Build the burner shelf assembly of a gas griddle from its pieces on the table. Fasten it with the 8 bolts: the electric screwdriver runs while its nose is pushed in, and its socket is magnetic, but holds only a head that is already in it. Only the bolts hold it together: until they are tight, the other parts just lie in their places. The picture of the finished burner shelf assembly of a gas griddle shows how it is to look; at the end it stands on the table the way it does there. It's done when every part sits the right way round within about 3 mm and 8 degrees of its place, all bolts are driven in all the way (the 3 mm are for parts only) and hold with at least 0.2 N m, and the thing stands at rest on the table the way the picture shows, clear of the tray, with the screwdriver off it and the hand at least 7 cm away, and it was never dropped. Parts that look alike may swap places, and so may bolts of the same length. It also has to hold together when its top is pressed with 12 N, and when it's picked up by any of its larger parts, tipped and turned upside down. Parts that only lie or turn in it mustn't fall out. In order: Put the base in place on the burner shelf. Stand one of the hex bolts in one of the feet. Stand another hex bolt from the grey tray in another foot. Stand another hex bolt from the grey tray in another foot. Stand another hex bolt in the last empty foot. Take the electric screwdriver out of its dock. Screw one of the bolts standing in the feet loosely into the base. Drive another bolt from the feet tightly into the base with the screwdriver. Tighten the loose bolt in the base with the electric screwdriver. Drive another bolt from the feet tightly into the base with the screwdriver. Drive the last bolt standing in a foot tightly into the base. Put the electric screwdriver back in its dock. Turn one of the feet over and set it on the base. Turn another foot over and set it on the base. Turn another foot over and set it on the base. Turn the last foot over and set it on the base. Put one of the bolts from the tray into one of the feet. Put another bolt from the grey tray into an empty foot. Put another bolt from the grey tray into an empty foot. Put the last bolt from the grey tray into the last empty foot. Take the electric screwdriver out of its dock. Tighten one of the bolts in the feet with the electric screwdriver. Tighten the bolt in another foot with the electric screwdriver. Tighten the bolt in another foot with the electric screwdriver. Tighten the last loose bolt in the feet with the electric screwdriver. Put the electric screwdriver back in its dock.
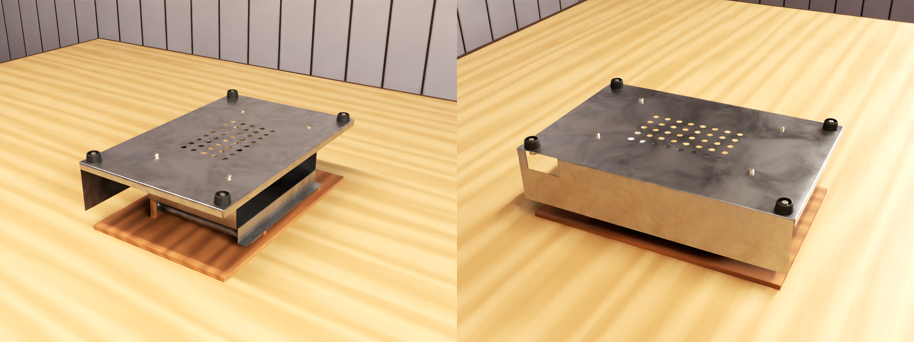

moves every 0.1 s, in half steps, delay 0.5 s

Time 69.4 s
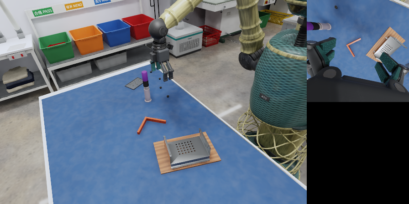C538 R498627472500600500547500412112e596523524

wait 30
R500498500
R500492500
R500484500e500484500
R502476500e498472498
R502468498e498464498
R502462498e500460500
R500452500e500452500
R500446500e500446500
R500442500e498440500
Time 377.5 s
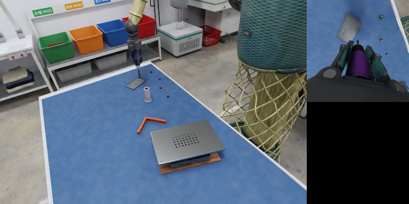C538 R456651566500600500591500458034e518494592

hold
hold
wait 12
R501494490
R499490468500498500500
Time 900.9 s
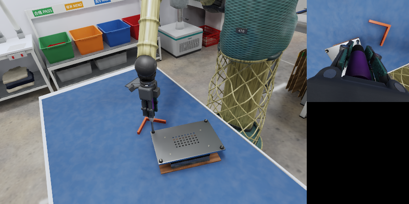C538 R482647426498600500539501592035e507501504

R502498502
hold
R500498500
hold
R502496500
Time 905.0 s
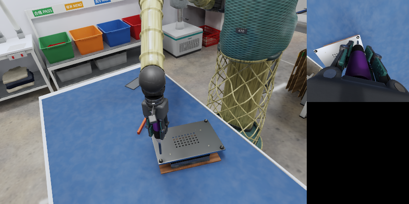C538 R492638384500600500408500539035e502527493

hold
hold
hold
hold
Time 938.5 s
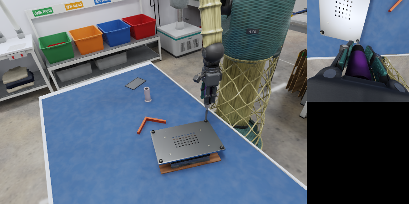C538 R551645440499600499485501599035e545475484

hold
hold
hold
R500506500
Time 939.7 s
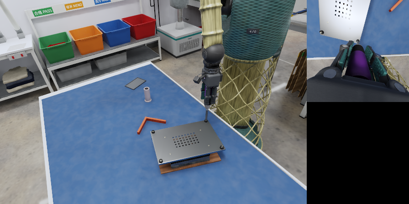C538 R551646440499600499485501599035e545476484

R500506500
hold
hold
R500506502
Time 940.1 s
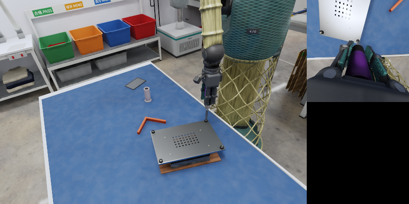C538 R551646440499600499485501599035e545476484

hold
hold
hold
R500506500
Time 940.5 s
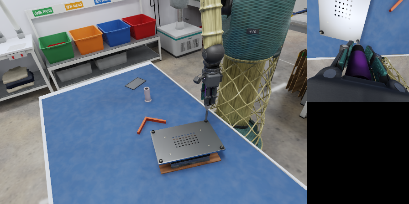C538 R551646440499600499485501599035e545476483

hold
hold
R500506502
hold
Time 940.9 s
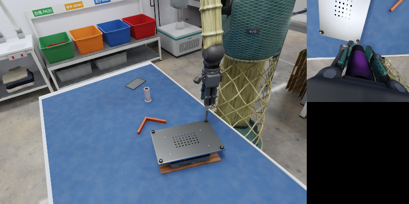C538 R551646440499600499485501599035e545476483

hold
hold
R500506500
hold
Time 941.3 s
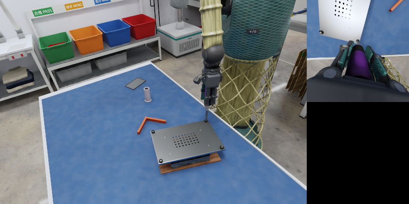C538 R551646440499600499485501599035e545476483

hold
R500506502
hold
hold
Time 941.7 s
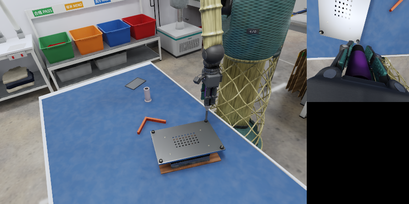C538 R551646440499600499485501599035e545476483

R500506500
hold
hold
R500508502
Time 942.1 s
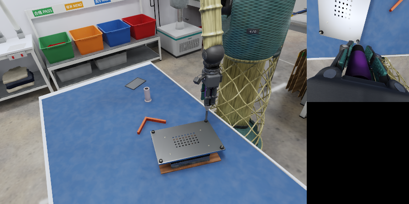C538 R551647440499600499485501599035e545477483

hold
R500506500
hold
hold
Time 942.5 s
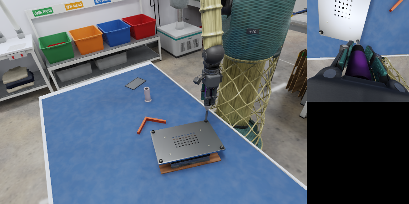C538 R551647440499600499485501599035e545477483

hold
hold
hold
Re460512506
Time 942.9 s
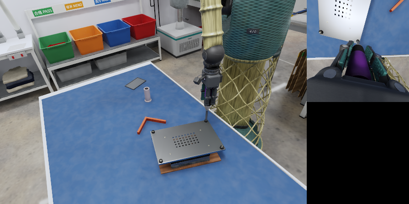C538 R551647440498600499485501599035e545477483

hold
hold
hold
hold
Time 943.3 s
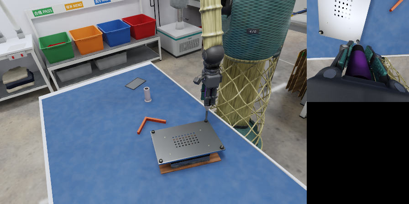C538 R551647440499600499485500599035e545477483

hold
hold
hold
hold
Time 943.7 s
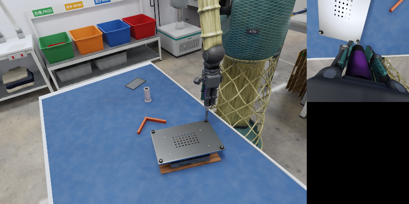C538 R551647440499600499485500599035e540478484

hold
hold
hold
hold
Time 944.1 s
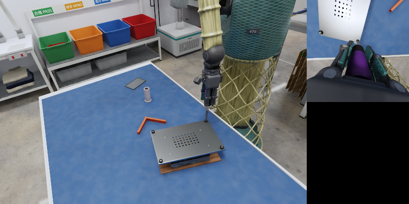C538 R551647440498600499485500599035e540478484

hold
hold
hold
hold
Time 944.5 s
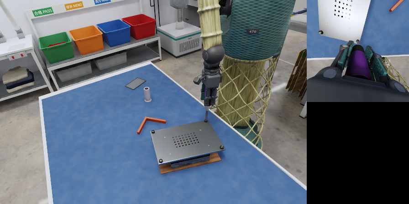C538 R551647440498600499485500599035e540478484

hold
hold
hold
hold
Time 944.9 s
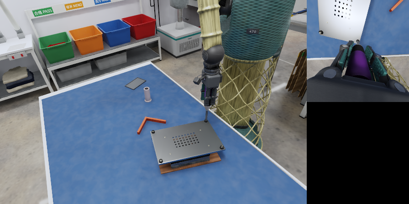C538 R551647440498600499485500599035e540478484

hold
hold
hold
hold
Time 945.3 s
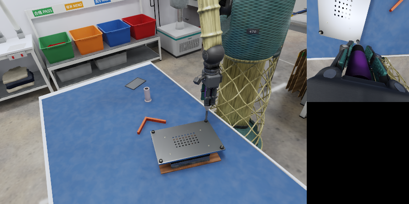C538 R551647440498600499485500599035e540478484

hold
hold
hold
hold
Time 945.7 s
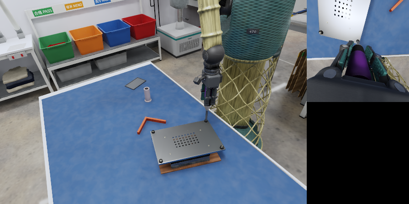C538 R551647440498600499485500599035e540478484

hold
hold
hold
hold
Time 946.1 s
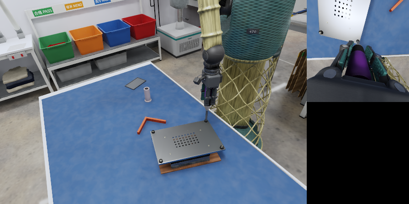C538 R551647440498600499485500599035e540478484

hold
hold
R500502502
R500498502
R500496502
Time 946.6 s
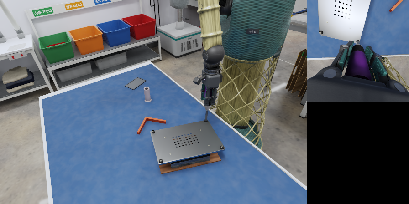C538 R551647440498600499485500599035e540478484

R500496502
hold
R500496500
hold
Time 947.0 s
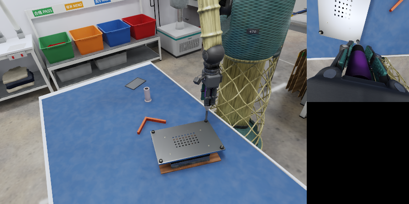C538 R551647440498600499485501599035e540478484

R500494500
R500492502
hold
R502490500
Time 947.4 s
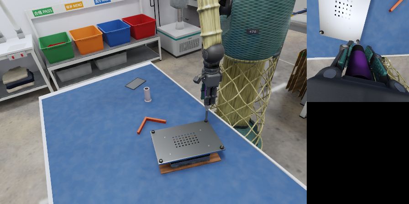C538 R551646440499600499485501599035e540477485

R502486500
R502482500
R502480502
R502474496
